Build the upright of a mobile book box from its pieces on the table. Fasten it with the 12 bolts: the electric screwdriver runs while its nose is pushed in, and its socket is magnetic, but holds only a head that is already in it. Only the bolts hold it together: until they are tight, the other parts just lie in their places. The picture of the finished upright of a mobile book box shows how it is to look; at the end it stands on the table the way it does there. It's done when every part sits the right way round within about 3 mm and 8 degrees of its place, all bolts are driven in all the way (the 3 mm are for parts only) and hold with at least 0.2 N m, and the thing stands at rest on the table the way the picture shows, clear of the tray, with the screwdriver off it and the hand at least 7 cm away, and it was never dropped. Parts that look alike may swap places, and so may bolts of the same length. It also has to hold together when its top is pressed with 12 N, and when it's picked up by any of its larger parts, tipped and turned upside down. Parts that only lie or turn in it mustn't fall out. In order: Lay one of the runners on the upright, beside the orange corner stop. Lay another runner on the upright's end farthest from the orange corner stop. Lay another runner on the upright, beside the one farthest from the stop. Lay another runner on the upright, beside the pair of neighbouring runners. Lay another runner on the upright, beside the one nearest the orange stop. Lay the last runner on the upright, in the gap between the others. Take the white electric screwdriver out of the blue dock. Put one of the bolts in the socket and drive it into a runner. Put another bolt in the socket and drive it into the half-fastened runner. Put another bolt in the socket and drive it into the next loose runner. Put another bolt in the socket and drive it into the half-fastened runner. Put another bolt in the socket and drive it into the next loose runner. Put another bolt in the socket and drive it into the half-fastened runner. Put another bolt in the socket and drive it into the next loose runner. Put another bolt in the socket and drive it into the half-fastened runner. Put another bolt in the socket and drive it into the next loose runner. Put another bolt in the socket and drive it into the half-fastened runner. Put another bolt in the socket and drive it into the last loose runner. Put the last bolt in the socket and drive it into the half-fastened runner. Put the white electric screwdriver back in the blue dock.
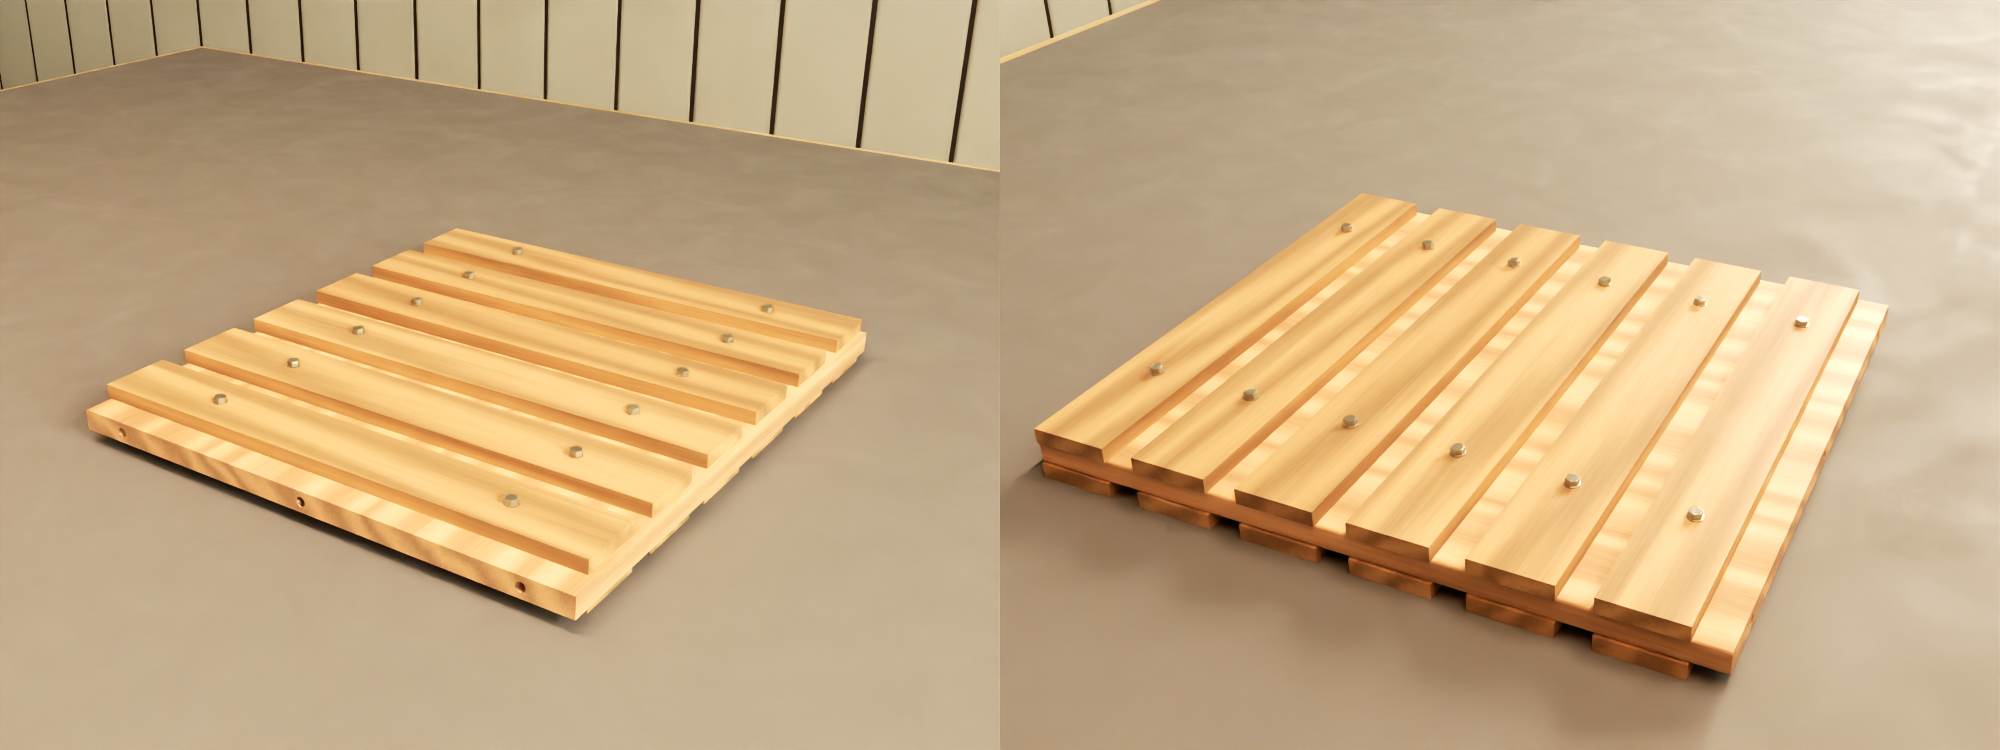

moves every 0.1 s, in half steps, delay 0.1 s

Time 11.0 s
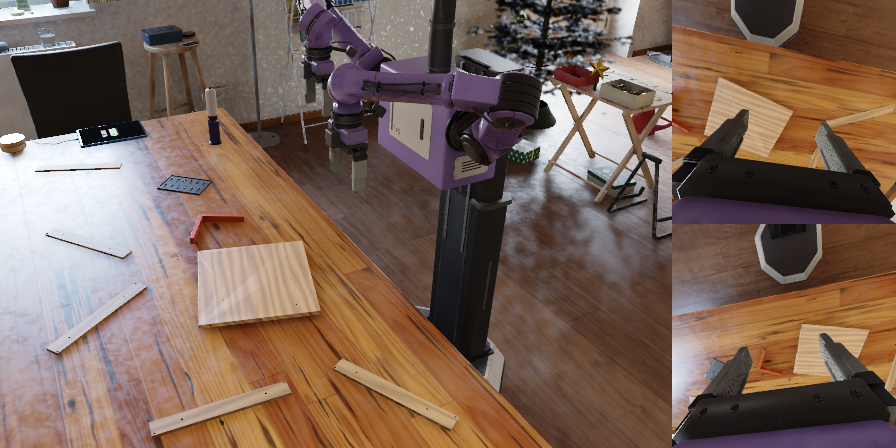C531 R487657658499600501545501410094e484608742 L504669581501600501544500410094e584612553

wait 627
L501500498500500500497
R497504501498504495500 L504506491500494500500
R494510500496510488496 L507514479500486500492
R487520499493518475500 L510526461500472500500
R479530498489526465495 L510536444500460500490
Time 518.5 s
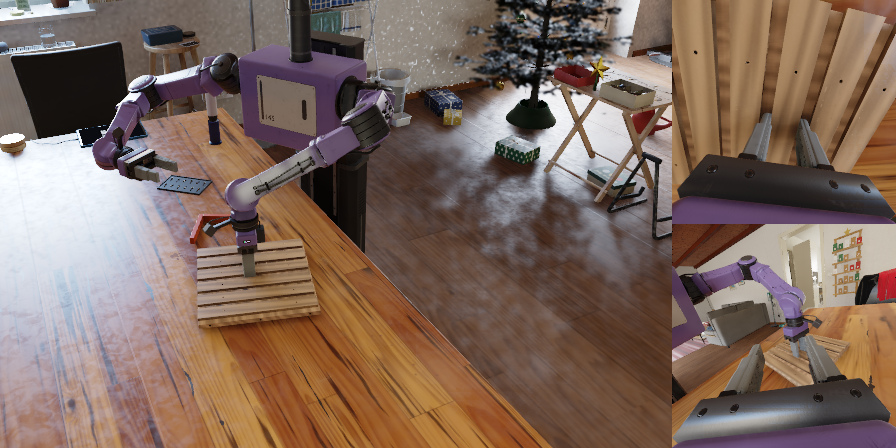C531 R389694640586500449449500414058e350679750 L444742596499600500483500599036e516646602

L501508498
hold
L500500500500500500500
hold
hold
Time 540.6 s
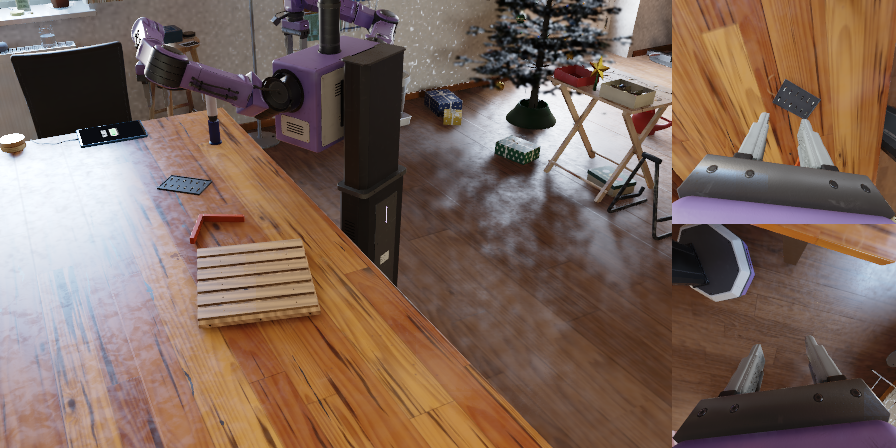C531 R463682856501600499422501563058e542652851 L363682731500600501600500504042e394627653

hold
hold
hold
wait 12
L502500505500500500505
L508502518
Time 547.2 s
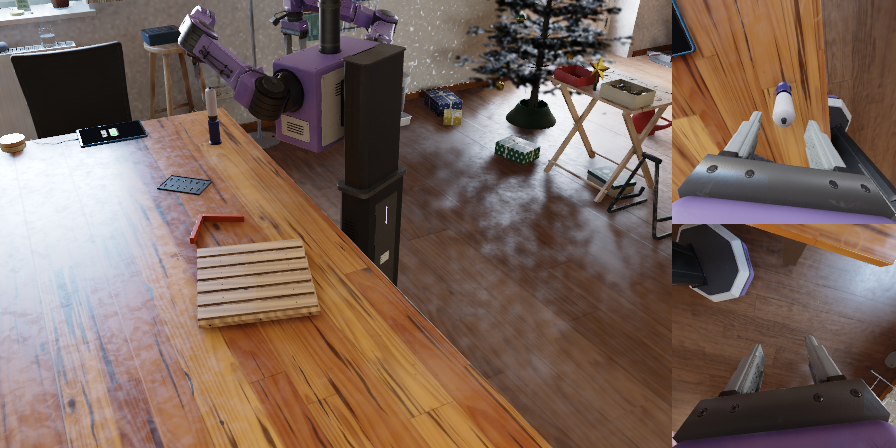C531 R463683856501600499422501563058e542652851 L388696807500600501600500505061e400632725

L500576500
L502570501
L504556502
L504544502502500501496
L504534502
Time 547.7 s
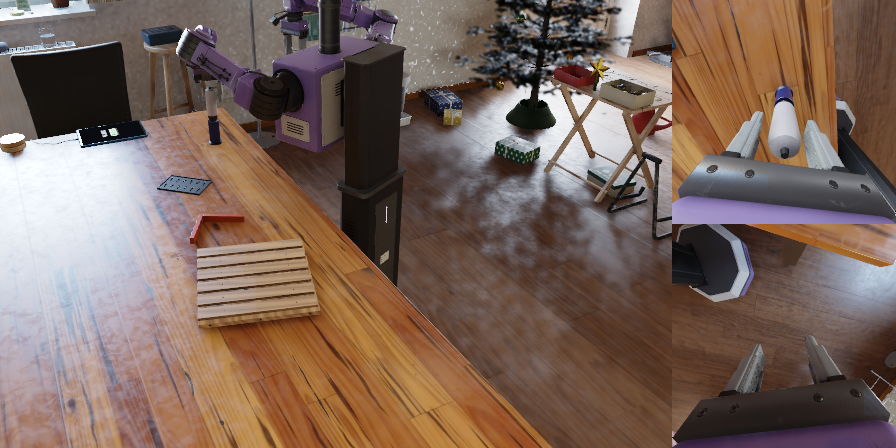C531 R463683856501600499422501563058e542652851 L388710807500600500600500505054e398638726

L502526501
hold
hold
hold
L501500498500500500497
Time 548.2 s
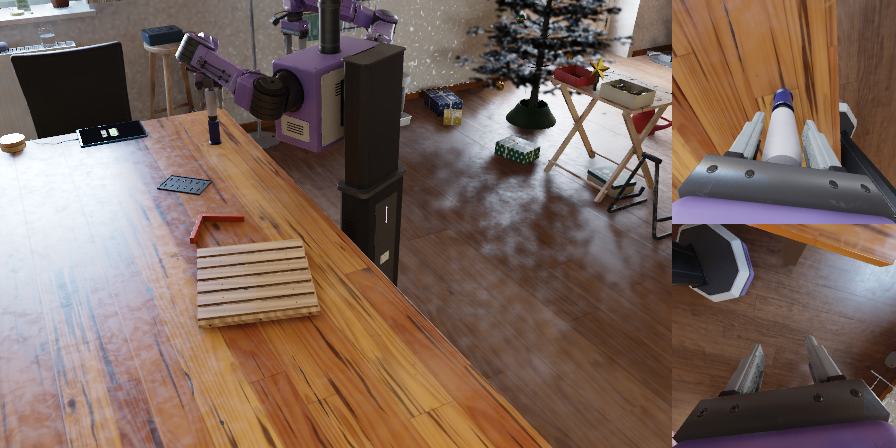C531 R463683856501600499422501563058e542652851 L389714808500600501600500505054e397640726

hold
L500500500500500500496
hold
L502498501500500500460
L501498498500500500460
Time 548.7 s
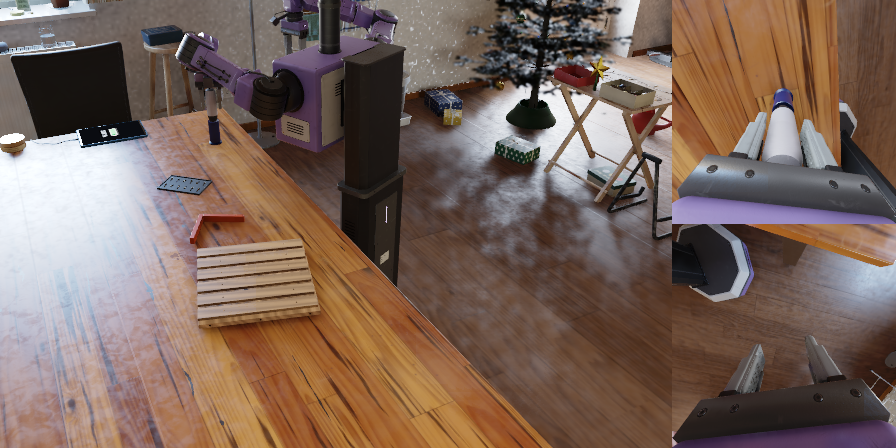C531 R463683856501600499422501563058e542652851 L389714808500600501600500505038e397640726

L503500499500500500490
L503500499501500498490
L503500499499500497490
hold
hold
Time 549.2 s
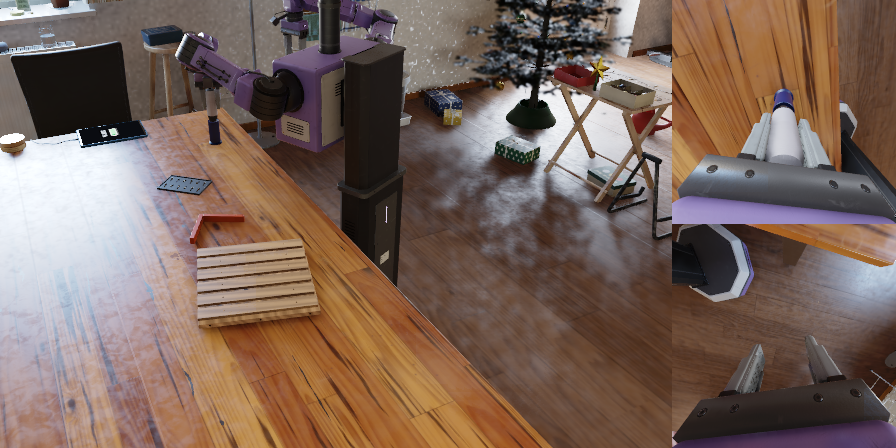C531 R462683856501600499422501563058e542652851 L388714808500600501600500505037e397640726

hold
L503500499500500500500
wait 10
L503498499
L501488498
L501476498499500497500
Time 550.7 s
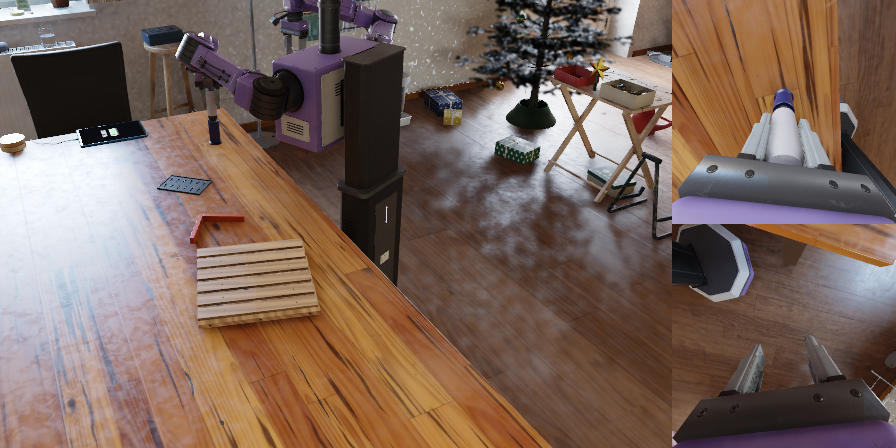C531 R462683856501600499422501563058e542652851 L388714808499600501600501505037e397640726

L499460497
L498448499
L498434499
L500424500
L503414499
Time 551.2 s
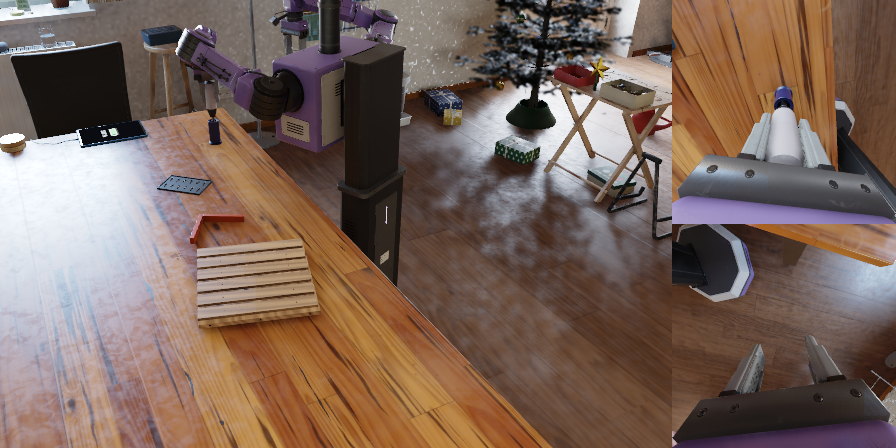C531 R463683856501600499422501563058e542652851 L388702807501600501600499505037e399635725

L505408498
L504408500
L502416501
L499434502
L499452502
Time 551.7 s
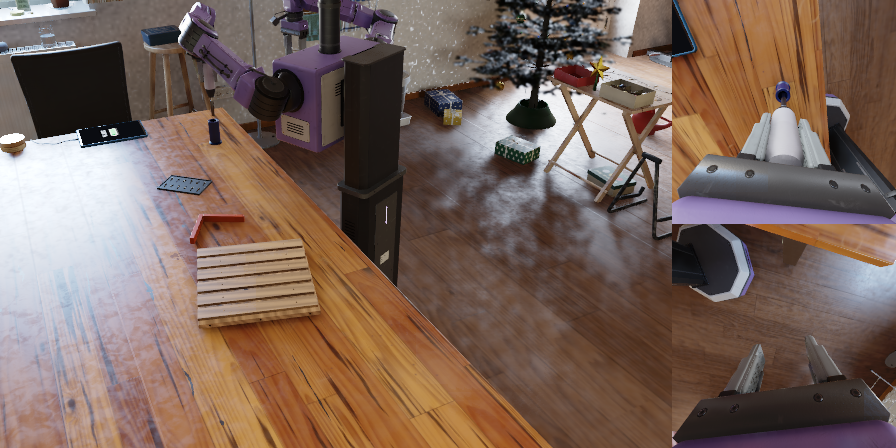C531 R463683856501600499422501563058e542652851 L389686807501600501600499505037e402628725

L500472500
hold
hold
hold
hold
hold
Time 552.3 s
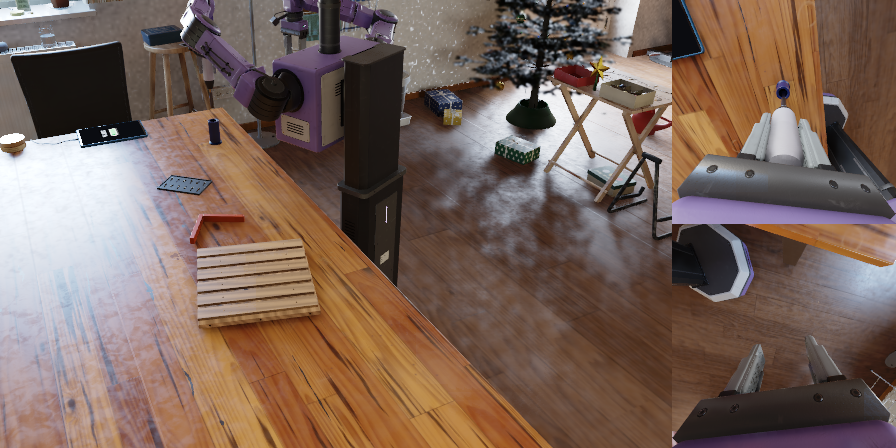C531 R463683856501600499422501563058e542652851 L389681808501600501600499505037e403626725

hold
hold
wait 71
B496500498
R506500500 L503496503500502500500 B485500494
R516498502500502500500 L511494509 B470500488
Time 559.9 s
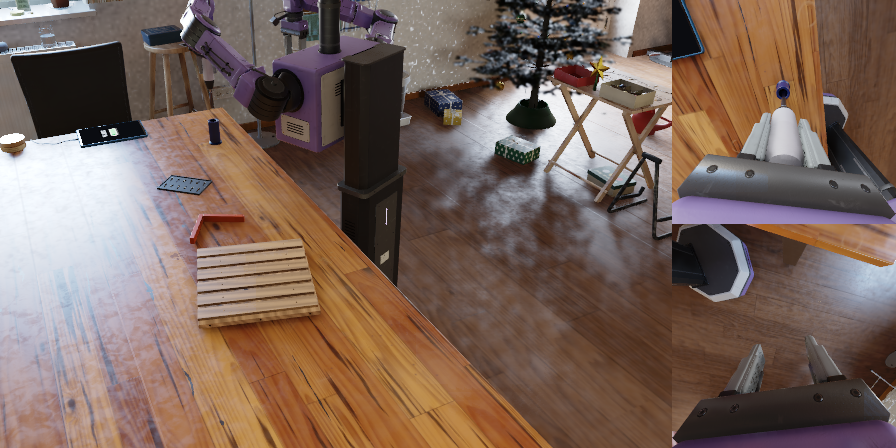C531 R463683856501600499422502563058e545652849 L389682808501600500600499504037e405626724

R530494502502504501500 L525492513500504500500 B456501481
R540492502501506503500 L532488516501506503500 B447501476
R539494501501506503500 L532492518501506503500 B442501475
R523498503 B442501477
L502500505501502498500 B448501479
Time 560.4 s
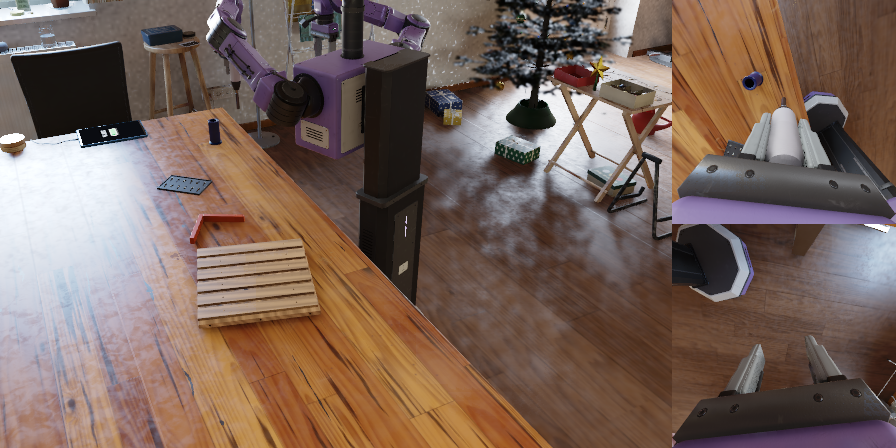C531 R499682843500600499429501571058e580653827 L420681803500600500600500494037e430628719

R492500499 L493498497501500498500 B459501483
R482502497499498497500 L484500491501498498500 B474500490
R470502498499496497500 L478502486498496499500 B489500497
R460504498499494497500 L466502482498494499500 B498500505
R453504498500492500500 L464504476498492499500 B501500513
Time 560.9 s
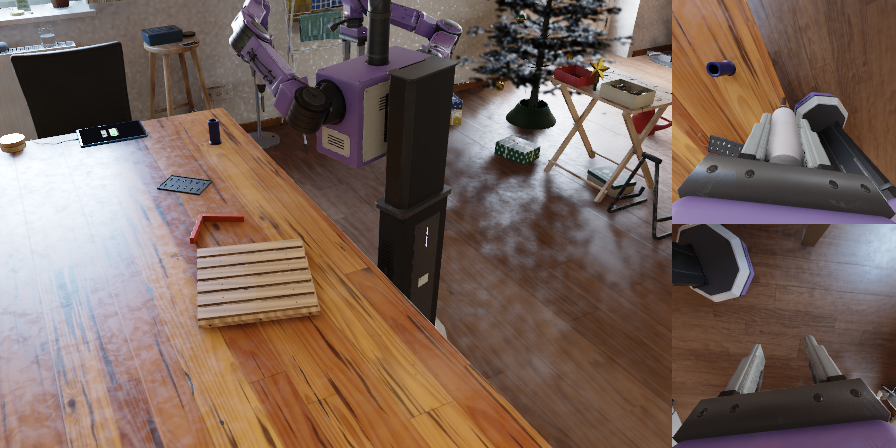C531 R512682833501600499431501572058e590652817 L433681794501600500600499491037e437627711

R456500492500492500500 L466498466500490500500e476484468 B501500522
R457496484502490501500 L471494460500490500500 B500500530
R458496482500490500500 L472492458500492500500 B500500538
R455500483500490500500 L471496460500490500500 B500500546
R456502486500492500500 L470500462500490500500 B500500553
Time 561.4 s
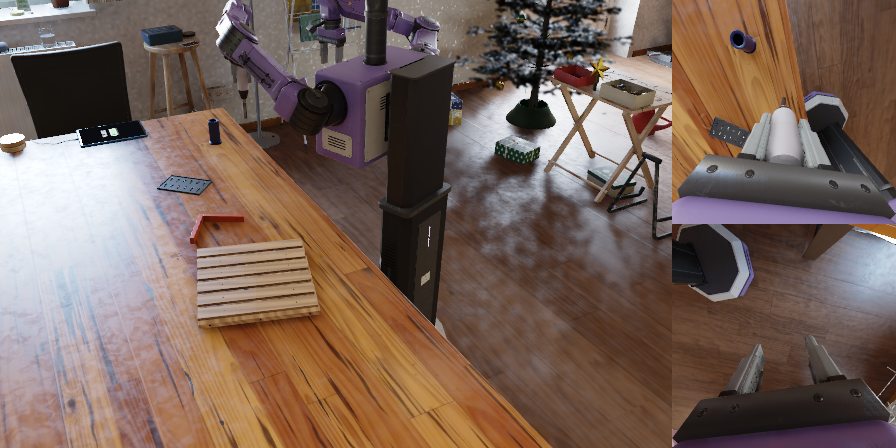C531 R490682827501600499420501560058e566651824 L417681777500600500600500507037e431624692

R459500483500492500500 L474500463500492500500 B500500560
R465498481502492501500 L481496462500492500500 B500500566
R470496479502492501500 L487494464500492500500 B500500571
R474498480499492502500 L490494468 B500500575
R477498482499494502500 L493496471500494500500 B500500579
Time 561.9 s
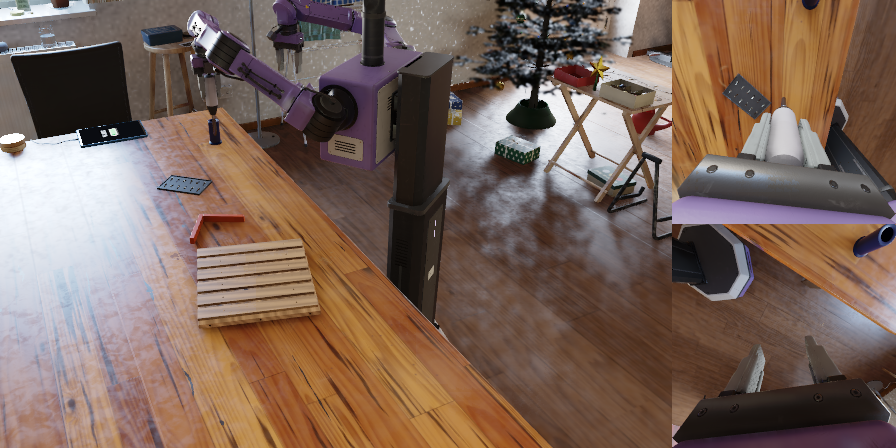C531 R452683808502600500406502534058e526650826 L398681738500600501593500537037e433623658

R481500483500494500500 L496498474 B500500582
R486498486 L497496477500496500500 B500500584
R490498487 L499496482500496500500 B500500585
R494498489499498502500 L499496487 B500500585
L501496492 B500500585
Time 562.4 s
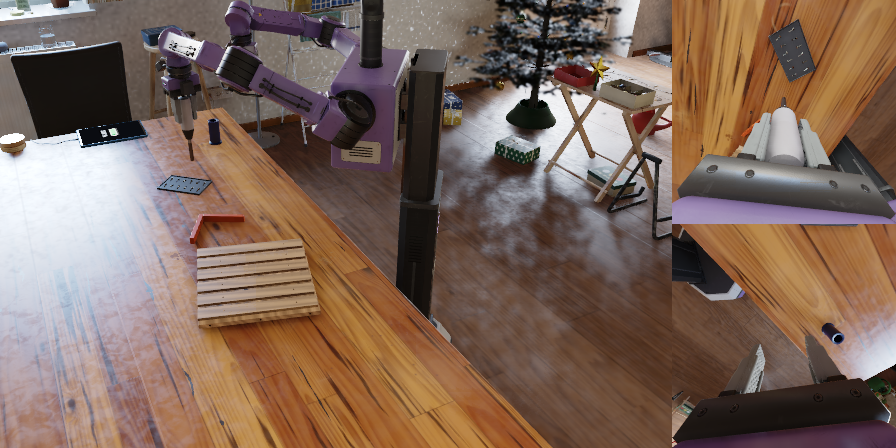C531 R416683770502600500400502498058e483650814 L390681685500600501573499568037e449623625

B500500584
R503498503 L503496503 B500500582
R506498507 L501496507500502500500 B500500578
R507498514500502500500e506508507 L498496514 B500500574
R508500518500504500500 L496496520500504500500 B500500569
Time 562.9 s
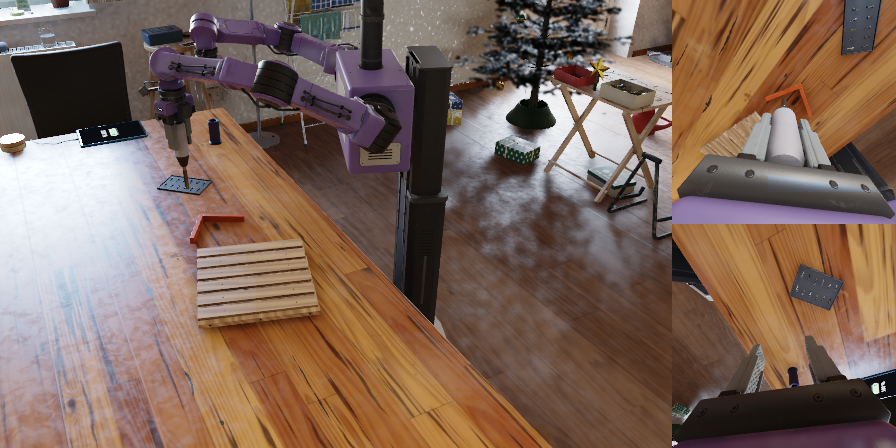C531 R399682732501600500405501469058e450650795 L399681644500600501551499586037e472623603

R507500525500506500500 L494496526500504500500 B500500563
R508500527500506500500 L492498529500506500500 B500500557
R508500532500506500500 L490498530500506500500 B500500550
R507500535500506500500 L487496531500508500500 B500500543
R506500537500508500500 L485496537500508500500 B500500535
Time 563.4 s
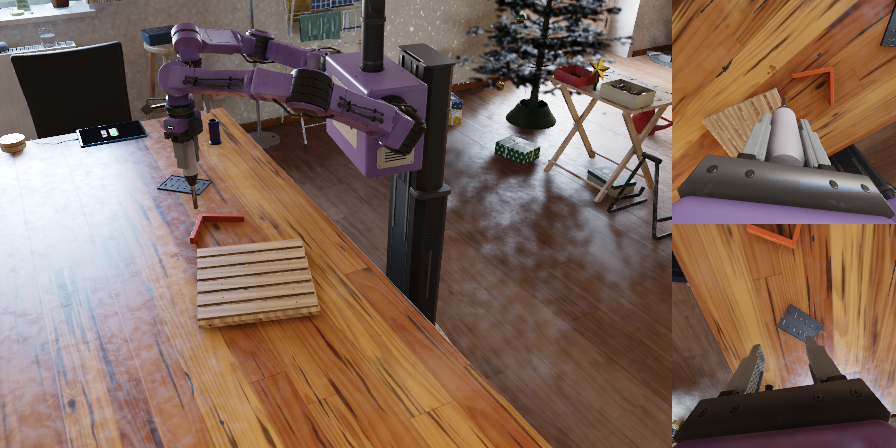C531 R394683710501600500411501454058e434651780 L409681623500600501537499593037e488624597

R506500542500508500500 L482496538499508502500 B500500527
R505500545500510500500 L479498541499508502500 B500500519
R506498548500510500500 L478498543499510502500 B500500510
R506498548500510500500 L478496543500510500500
R508498544500508500500 L481496540500508500500
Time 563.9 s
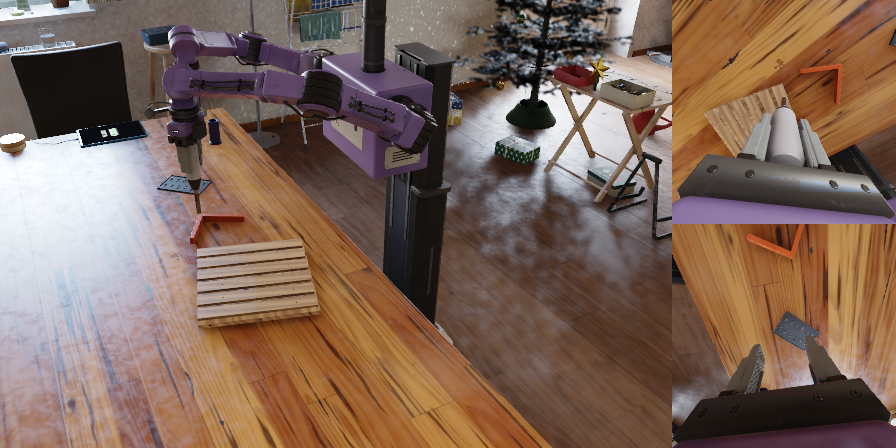C531 R394683710501600500411501455058e433652781 L409681622500600501537499593037e489626601

R506500533500506500500 L487496531500506500500
R505500519 L492498518
R503500508 L497498507
hold
hold
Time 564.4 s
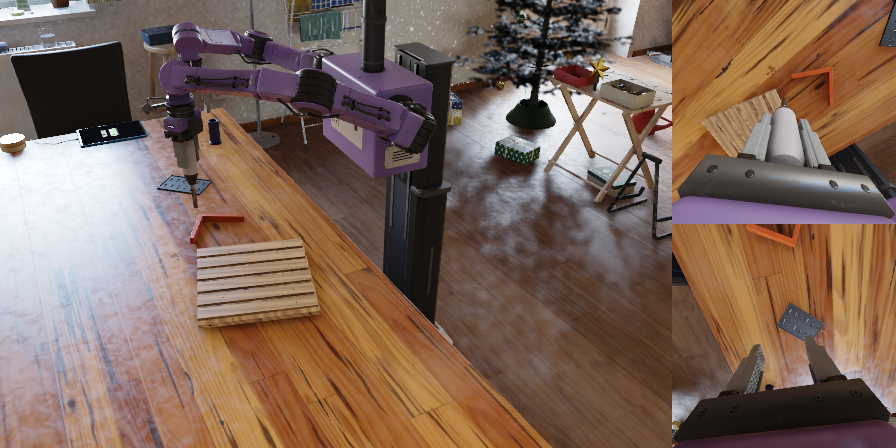C531 R395683716501600500409501458058e435652785 L406681628500600501540499592037e486627604

hold
hold
hold
hold
hold
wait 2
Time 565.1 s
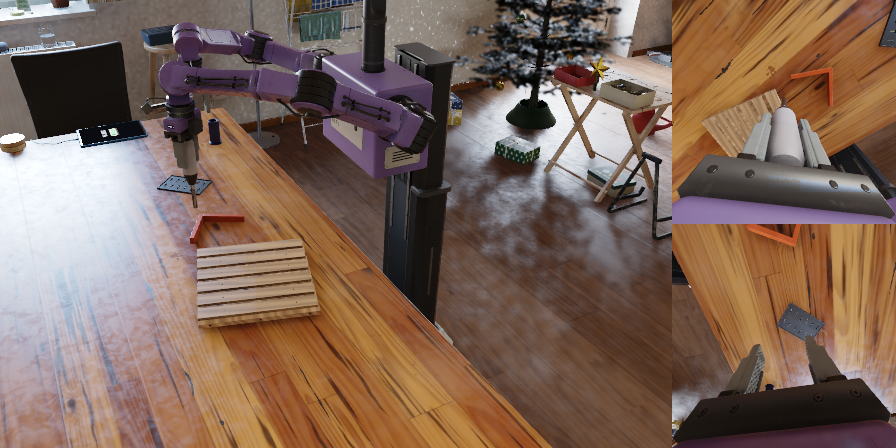C531 R395683716501600500409501458058e435652785 L406681628500600501540499592037e486627604

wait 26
R499504502500502500503 L502500501503502499500
R495512502500506500500 L504506500508504497500
R485528505500514500489 L507514499515510491500
R473548508500522500500 L510526498523516486500
R462568512500530500481 L512534498531520483500
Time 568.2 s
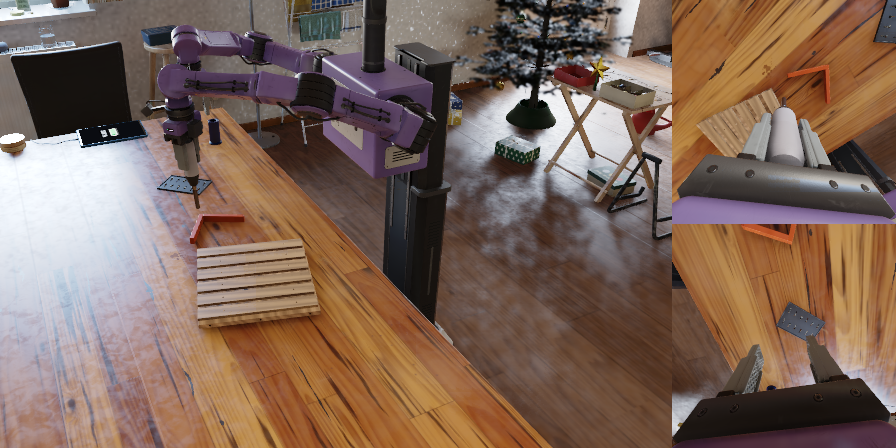C531 R393687716501600500407501464049e435654785 L407684628504600508545490589037e485629603

R454584516500538500500 L512538498534522482500
R452594517500544500491 L512534498531520483500
R454600516499546502500 L509526499525516487500
R454602516499546502492 L506516500516512492500
R456602518499546502500 L504506500
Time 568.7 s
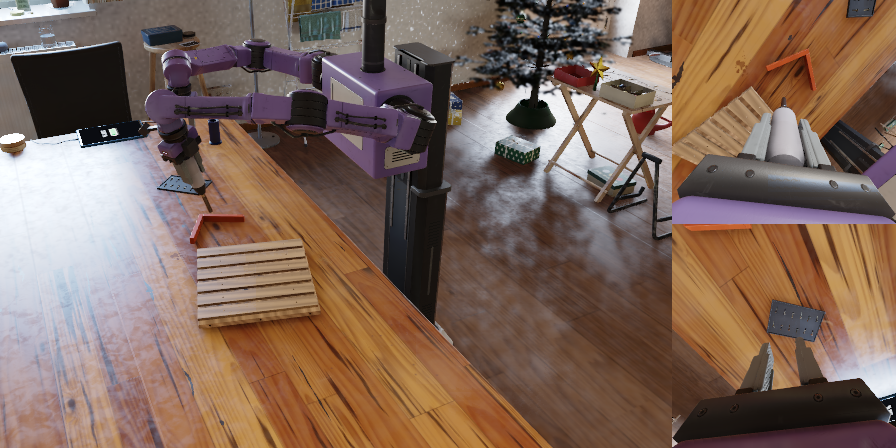C531 R383707720502600500400502495025e435660784 L409691627518594528554467578037e482638603

R454600518499546502491e494540489 L504500500503502499500
R452600517499546502500
R453598515501544503494
R455590514501538503500
R464580509499530502500 L500498500
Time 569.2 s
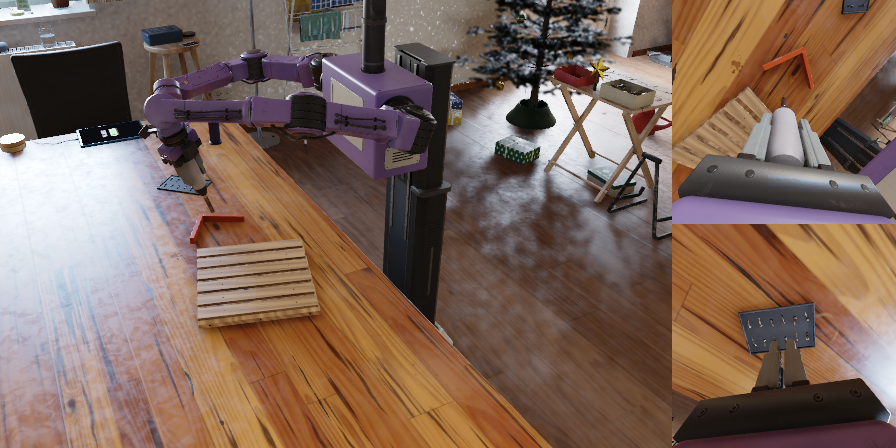C531 R373729723501600500404501528009e433668781 L409691627519594529554466577037e482639603

R476568505499520502500
R486558503499512502500
R495548502
R497534501
R500520500
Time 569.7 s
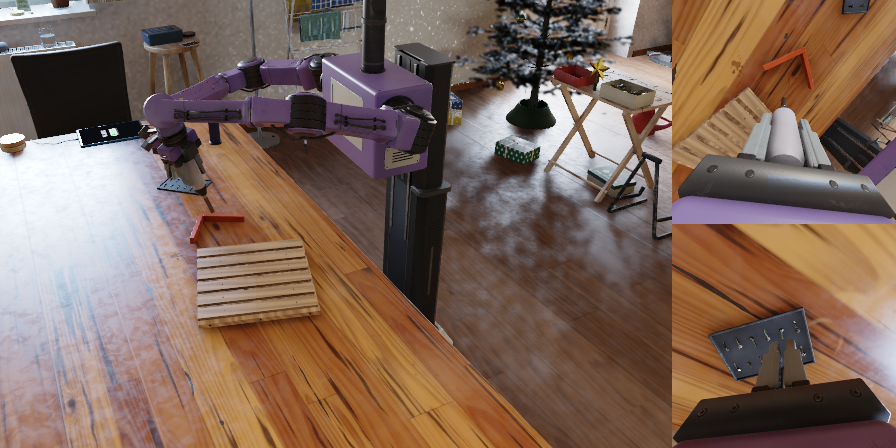C531 R369742724501600499407501537009e432673778 L409691627519594529554466577037e482639603

hold
hold
R502498501
hold
R502498501500502500500
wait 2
